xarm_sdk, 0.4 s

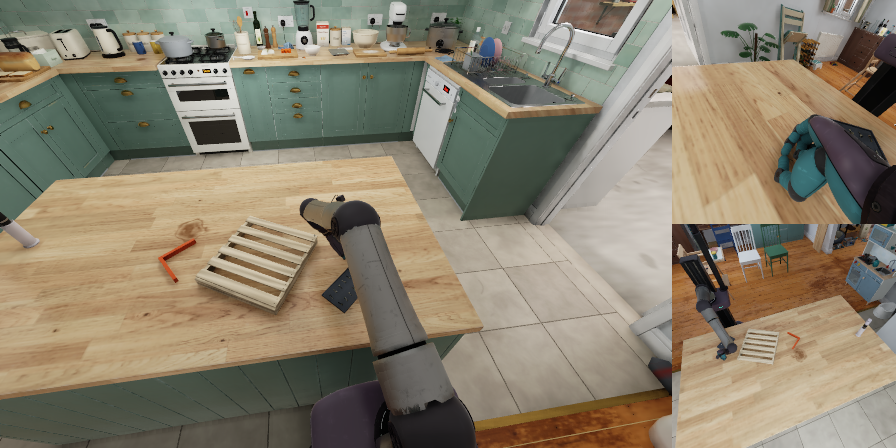R 626 -2 6, 19 -33 -93, -82 -57 3, 0, tips 18 38 106, 19 53 108, 7 44 69, -10 41 62, -22 40 56. Base. Camera 24 144 769, 70 -9 -71, -13 -99 0
arm.set_servo_cartesian([626.2, -1.5, 6.2, 178.0, -22.0, -54.7])
arm.set_gripper_position(0)
arm.move_thumb(17.6, 37.9, 106.0)
arm.move_index(18.8, 53.4, 108.2)
arm.move_middle(6.7, 43.6, 69.4)
arm.move_ring(-9.6, 41.2, 61.5)
arm.move_little(-21.6, 40.2, 55.8)
base.move(0.0, 0.0, 0.0)

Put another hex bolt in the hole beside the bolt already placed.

arm.set_servo_cartesian([625.7, -1.6, 10.9, 178.0, -22.0, -54.7])
arm.move_thumb(17.6, 38.8, 105.8)
arm.move_index(18.8, 52.4, 107.7)
arm.move_middle(6.6, 43.6, 69.7)
arm.move_ring(-9.6, 41.3, 61.3)
arm.move_little(-21.4, 40.3, 55.8)
